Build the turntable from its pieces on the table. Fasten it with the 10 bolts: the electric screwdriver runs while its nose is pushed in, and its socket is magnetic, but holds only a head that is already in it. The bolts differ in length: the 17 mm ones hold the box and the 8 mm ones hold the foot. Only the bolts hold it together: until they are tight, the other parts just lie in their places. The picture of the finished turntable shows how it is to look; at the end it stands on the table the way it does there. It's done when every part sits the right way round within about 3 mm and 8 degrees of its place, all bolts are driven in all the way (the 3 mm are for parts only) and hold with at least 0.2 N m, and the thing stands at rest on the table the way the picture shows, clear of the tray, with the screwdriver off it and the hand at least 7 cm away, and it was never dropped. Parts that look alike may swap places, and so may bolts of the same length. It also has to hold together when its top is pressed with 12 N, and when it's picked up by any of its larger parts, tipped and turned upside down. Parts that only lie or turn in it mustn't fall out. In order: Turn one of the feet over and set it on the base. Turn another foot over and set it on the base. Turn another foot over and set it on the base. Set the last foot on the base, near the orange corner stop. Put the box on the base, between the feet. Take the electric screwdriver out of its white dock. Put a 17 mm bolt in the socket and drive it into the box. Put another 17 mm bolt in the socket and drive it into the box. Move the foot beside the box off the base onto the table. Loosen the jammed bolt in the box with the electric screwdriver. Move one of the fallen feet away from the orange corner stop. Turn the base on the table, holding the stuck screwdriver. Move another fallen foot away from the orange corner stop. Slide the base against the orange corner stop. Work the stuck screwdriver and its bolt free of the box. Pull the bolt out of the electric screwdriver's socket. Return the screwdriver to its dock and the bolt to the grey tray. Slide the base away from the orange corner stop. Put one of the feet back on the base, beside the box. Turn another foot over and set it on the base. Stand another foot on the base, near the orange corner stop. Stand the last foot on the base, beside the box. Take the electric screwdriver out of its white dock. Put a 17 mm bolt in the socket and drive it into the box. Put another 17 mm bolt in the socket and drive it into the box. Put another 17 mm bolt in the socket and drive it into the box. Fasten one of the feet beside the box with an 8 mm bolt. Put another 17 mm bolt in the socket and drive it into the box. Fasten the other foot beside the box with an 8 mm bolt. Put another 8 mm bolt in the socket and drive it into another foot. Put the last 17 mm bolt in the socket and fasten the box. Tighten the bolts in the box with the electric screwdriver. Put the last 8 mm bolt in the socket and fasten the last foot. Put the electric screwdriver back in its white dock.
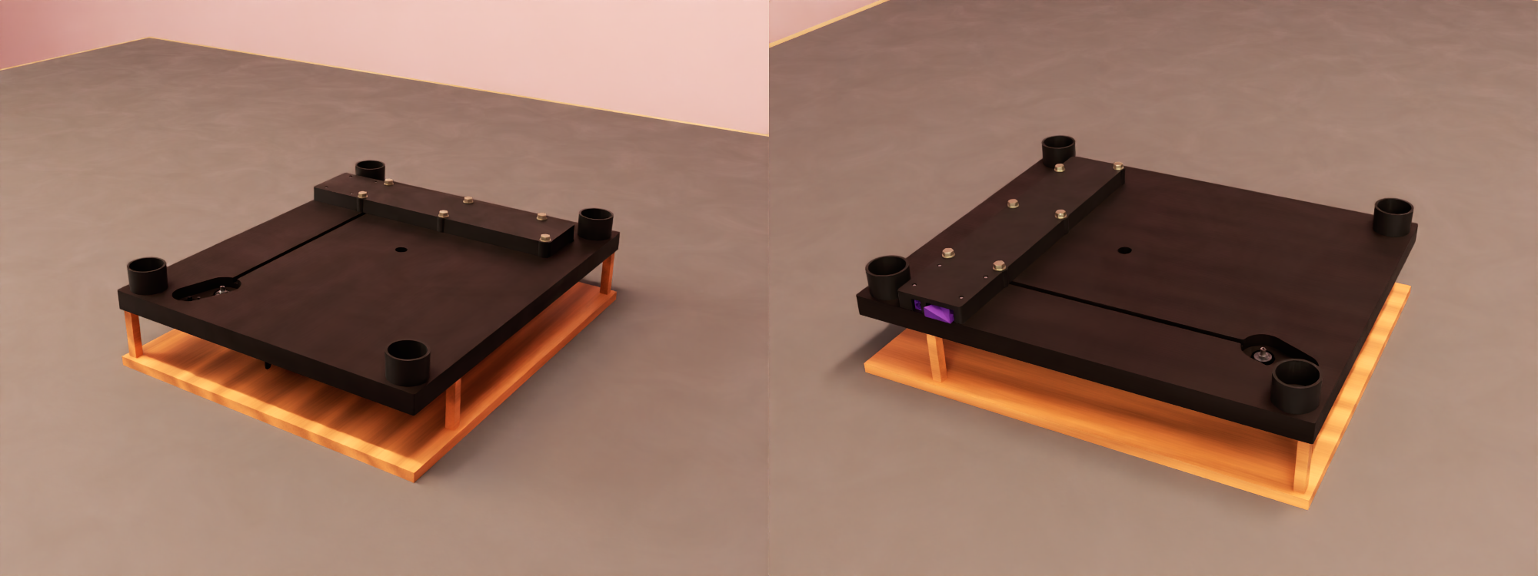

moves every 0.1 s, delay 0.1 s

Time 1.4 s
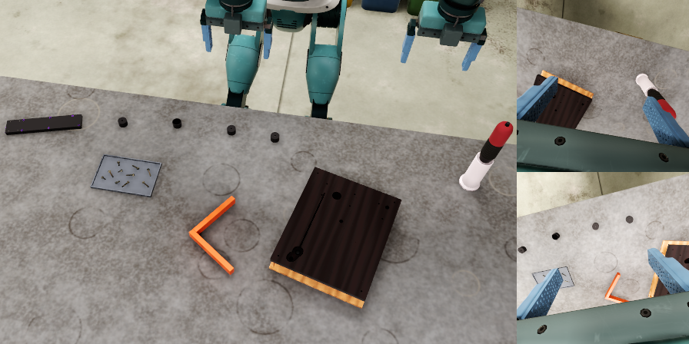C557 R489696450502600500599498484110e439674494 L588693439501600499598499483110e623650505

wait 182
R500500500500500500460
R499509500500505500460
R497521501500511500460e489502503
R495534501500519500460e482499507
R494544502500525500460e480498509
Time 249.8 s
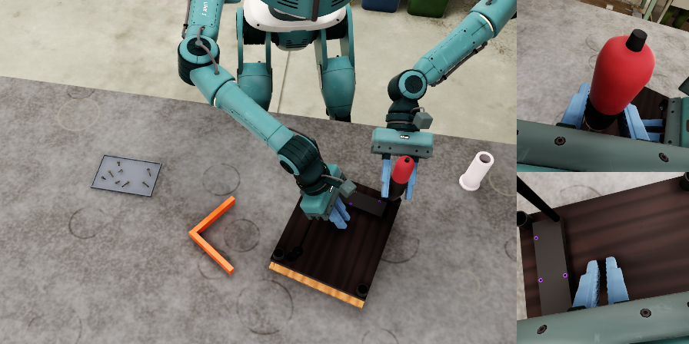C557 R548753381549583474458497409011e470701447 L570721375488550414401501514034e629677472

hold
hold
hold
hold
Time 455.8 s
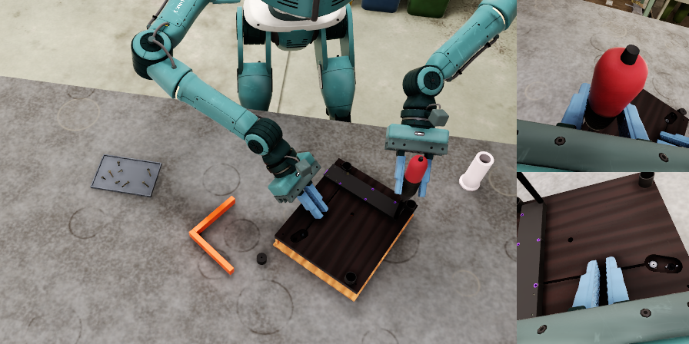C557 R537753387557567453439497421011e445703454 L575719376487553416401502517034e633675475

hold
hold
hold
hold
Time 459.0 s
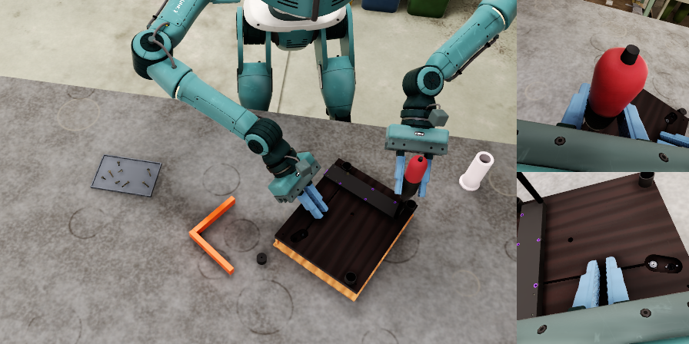C557 R537753387557567453439497421011e445703454 L575719376487553416401502517034e633675475

hold
hold
hold
hold
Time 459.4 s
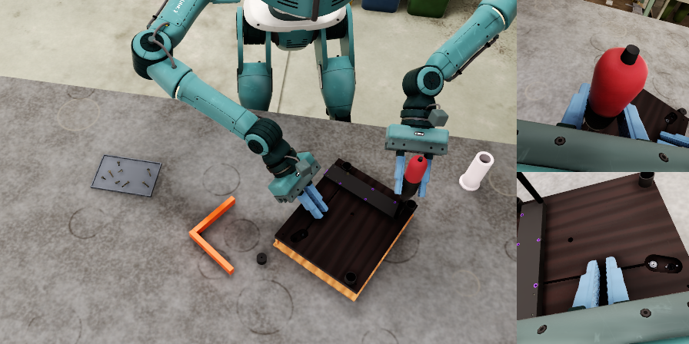C557 R537753387557567453439497421011e445703454 L575719376487553416401502517034e633675475

hold
hold
hold
hold
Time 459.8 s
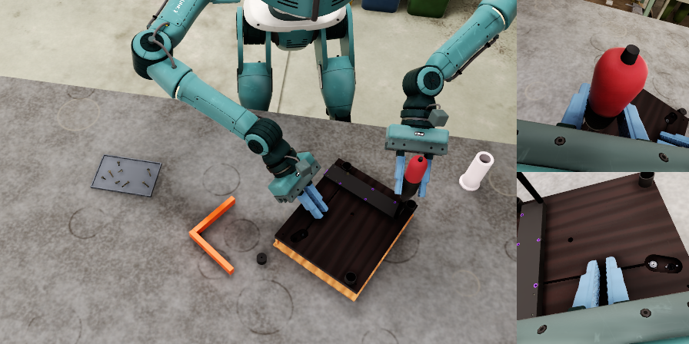C557 R537753387557567453439497421011e445703454 L575719376487553416401502517034e633675475

hold
hold
hold
hold
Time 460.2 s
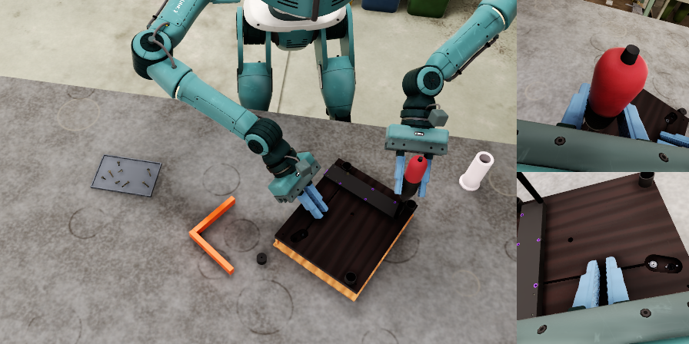C557 R537753387557567453439497421011e445703454 L575719376487553416401502517034e633675475

hold
hold
hold
hold
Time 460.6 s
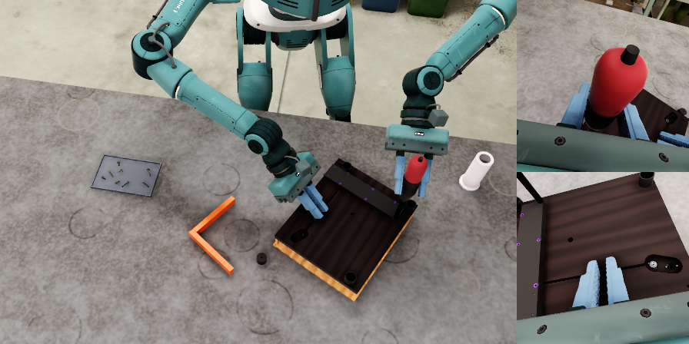C557 R537753387557567453439497421011e445703454 L575719376487553416401502517034e633675475

hold
hold
hold
R498513502
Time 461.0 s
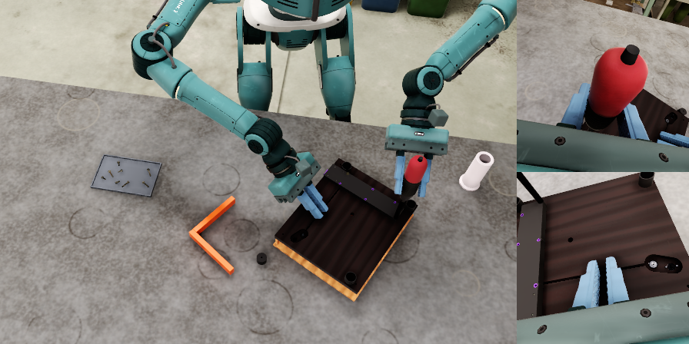C557 R537753387557567453439497421011e445703454 L575719376487553416401502517034e633675475

R498506501502500502500
R499497501501500501500
R503488498
R509481494499500500500
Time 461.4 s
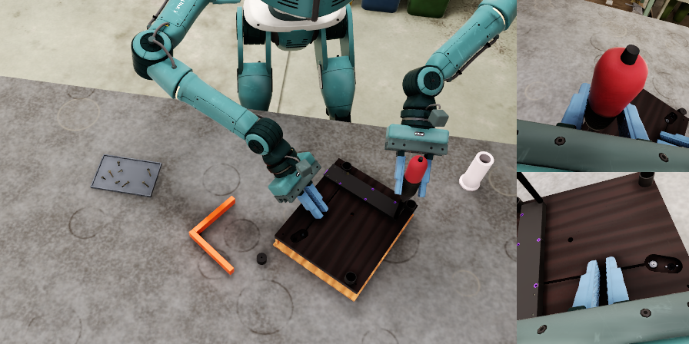C557 R536752387557568453439497421011e445702454 L575719376487553416401502517034e633675475

R520486488
R529494481
R535498478
R536500478
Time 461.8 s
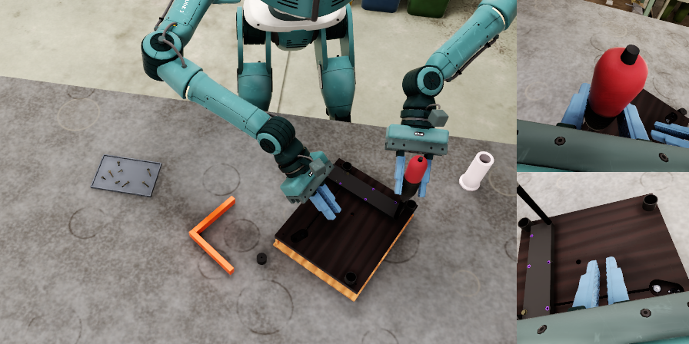C557 R546747380557567453439497421011e458701449 L575719375487553416401502517034e633675475

R535501477
R535500476
R531502479
R527505483
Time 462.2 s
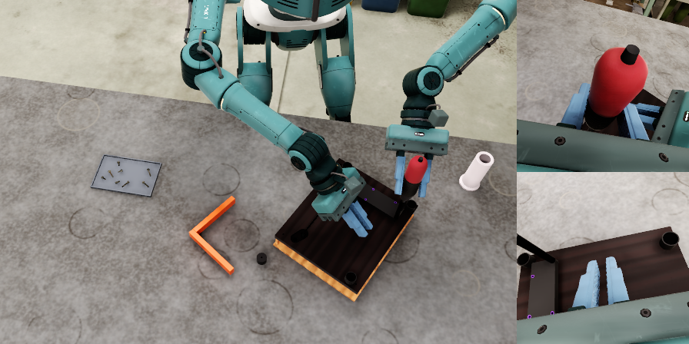C557 R562747371557568453439497421011e480705447 L575719375487553416401502517034e633675475

R516510490
R505514497
R500512498
R500509499
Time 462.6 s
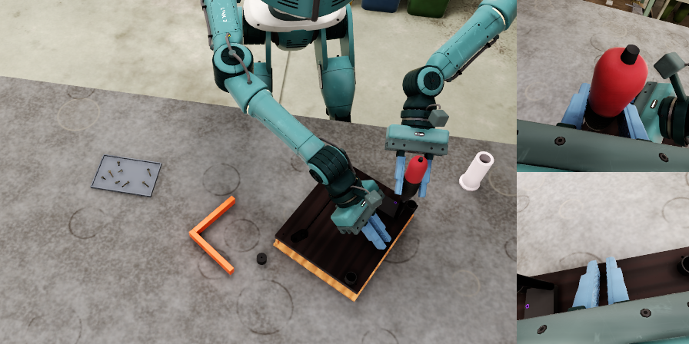C557 R567751367557568453439497421011e489708449 L575719375487553416401502517034e633675475

R501507500
R500506500
R500506500
hold
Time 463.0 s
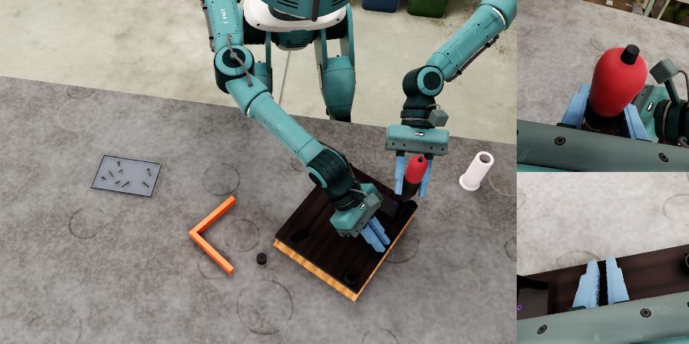C557 R568753367557567452439497421011e489709449 L576719375487553416401502517034e633675475

hold
hold
hold
hold
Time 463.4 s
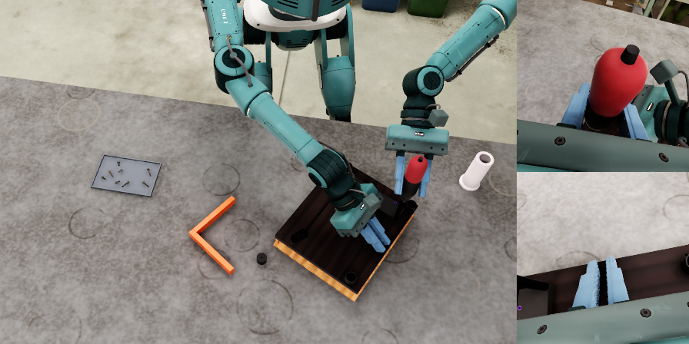C557 R568753367558566452439497421011e489709449 L575719376487553416401502517034e633675475

hold
hold
hold
hold
